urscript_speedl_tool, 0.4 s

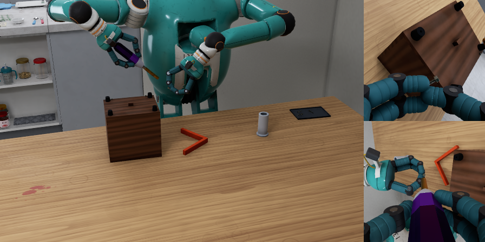R -169 523 1524, 67 72 18, -68 69 -24, 21, tips 0 -18 145, 12 19 146, -12 21 146. L -47 661 1563, -68 71 -18, -69 -54 48, 0, tips 0 5 128, 12 -4 130, -12 -3 130. Base. Camera 1650, -1 45 89, 100 1 0

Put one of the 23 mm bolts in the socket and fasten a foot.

speedl(in_tool([0.000, 0.000, 0.000, 0.00, 0.00, 0.00]), a=5) # right
rq_move(243) # right
set_thumb([0.000, 0.000, 0.000]) # right
set_index([0.000, 0.000, 0.000]) # right
set_middle([0.000, 0.000, 0.000]) # right
speedl(in_tool([0.004, 0.004, 0.002, 0.01, 0.01, 0.00]), a=5) # left
rq_move(255) # left
set_thumb([0.000, -0.003, 0.000]) # left
set_index([0.000, 0.000, 0.000]) # left
set_middle([0.000, 0.000, 0.000]) # left
set_base([0.000, 0.000, 0.000])
